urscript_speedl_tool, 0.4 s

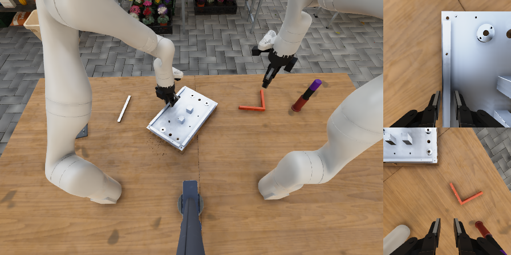R 295 541 512, 0 100 0, 57 0 82, 25. L -110 737 558, 0 100 0, 83 0 -56, 25. Camera 808, 0 87 49, 100 0 0

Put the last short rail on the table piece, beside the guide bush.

speedl(in_tool([0.000, 0.000, 0.000, 0.00, 0.00, 0.00]), a=5) # right
rq_move(182) # right
speedl(in_tool([-0.001, 0.000, -0.003, 0.00, 0.00, 0.00]), a=5) # left
rq_move(181) # left
